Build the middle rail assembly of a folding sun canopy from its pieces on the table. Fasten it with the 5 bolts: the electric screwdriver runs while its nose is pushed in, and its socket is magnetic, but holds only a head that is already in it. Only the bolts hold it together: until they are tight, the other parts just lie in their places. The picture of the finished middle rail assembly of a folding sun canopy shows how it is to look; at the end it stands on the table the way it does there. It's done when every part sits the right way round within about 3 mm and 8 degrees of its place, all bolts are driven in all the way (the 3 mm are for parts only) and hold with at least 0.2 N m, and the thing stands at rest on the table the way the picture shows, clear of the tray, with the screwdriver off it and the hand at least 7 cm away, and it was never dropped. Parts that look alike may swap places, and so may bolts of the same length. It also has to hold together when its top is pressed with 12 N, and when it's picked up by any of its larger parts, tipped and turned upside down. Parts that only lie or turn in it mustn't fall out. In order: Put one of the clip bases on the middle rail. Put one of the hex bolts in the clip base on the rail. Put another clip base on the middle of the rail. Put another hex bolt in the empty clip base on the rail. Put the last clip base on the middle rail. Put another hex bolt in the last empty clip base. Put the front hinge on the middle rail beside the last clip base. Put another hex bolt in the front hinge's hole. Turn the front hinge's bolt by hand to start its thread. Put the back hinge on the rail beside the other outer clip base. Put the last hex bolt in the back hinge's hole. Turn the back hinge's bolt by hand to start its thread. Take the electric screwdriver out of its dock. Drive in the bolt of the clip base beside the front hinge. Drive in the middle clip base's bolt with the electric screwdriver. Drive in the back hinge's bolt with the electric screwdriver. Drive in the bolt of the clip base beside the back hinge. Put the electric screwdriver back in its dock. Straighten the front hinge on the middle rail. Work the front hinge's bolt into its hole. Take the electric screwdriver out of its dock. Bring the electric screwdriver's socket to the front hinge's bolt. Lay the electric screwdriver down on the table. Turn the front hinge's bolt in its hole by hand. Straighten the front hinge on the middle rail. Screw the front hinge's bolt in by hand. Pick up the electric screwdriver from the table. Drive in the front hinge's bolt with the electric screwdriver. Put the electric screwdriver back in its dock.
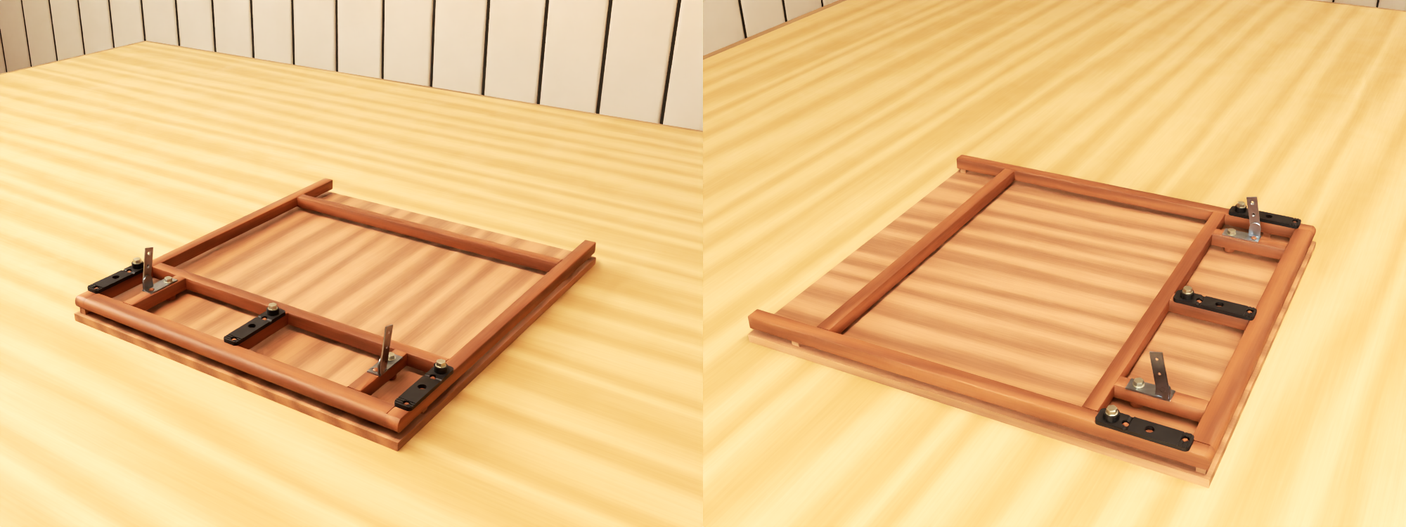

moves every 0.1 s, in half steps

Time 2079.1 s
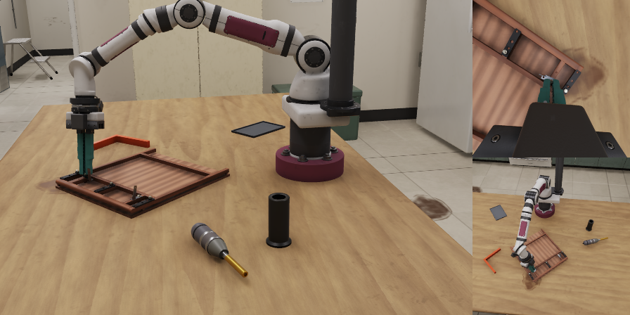C519 R409617564496597478402501521005

hold
R504522493500496500500
R504524493500496500500
R504524493500494498500
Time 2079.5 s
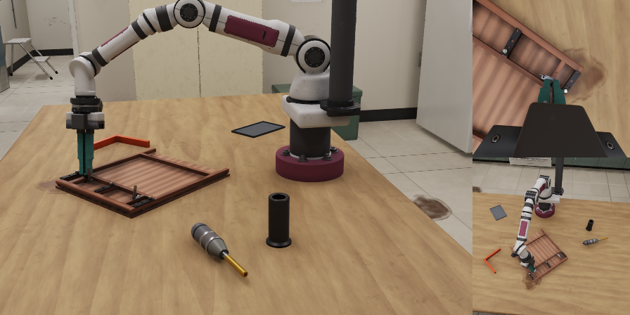C519 R409617564496597478402500520005

hold
R503524495500496500500
R503522495500496500500
R503522495500496500500
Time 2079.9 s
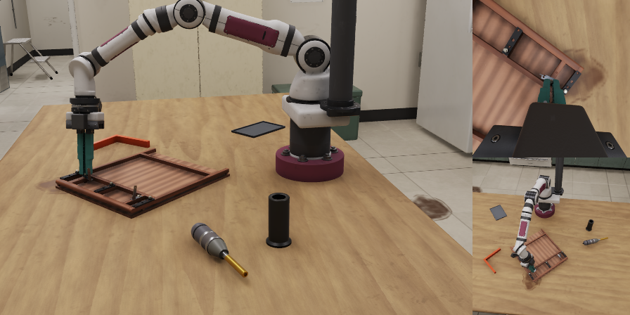C519 R409617564496597478402500518005

R504522493500496500500
R504522493500496500500
R503522495500494500500
hold
